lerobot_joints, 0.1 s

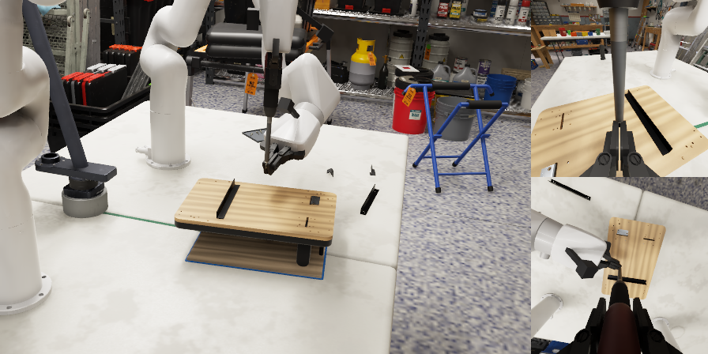R joints 12 8 36 87 -4 87 33, 422 24 360, -1 0 -100, 26 -97 0, 34. L joints 138 -23 -123 132 62 61 -137, 426 46 165, -25 -90 -35, -97 26 0, 2. Camera 670 -1010 610, -22 89 -40, 96 26 5
{"right_j1.pos": 11.8, "right_j2.pos": 7.8, "right_j3.pos": 35.7, "right_j4.pos": 87.3, "right_j5.pos": -4.4, "right_j6.pos": 86.6, "right_j7.pos": 32.7, "right_grip.pos": 38, "left_j1.pos": 137.6, "left_j2.pos": -22.9, "left_j3.pos": -123.5, "left_j4.pos": 131.9, "left_j5.pos": 62.1, "left_j6.pos": 60.7, "left_j7.pos": -137.4, "left_grip.pos": 2}

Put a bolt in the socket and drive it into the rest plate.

{"right_j1.pos": 11.8, "right_j2.pos": 7.6, "right_j3.pos": 35.7, "right_j4.pos": 87.5, "right_j5.pos": -4.5, "right_j6.pos": 86.4, "right_j7.pos": 32.7, "right_grip.pos": 0, "left_j1.pos": 137.7, "left_j2.pos": -23.2, "left_j3.pos": -123.6, "left_j4.pos": 131.8, "left_j5.pos": 61.9, "left_j6.pos": 60.5, "left_j7.pos": -137.5, "left_grip.pos": 0}
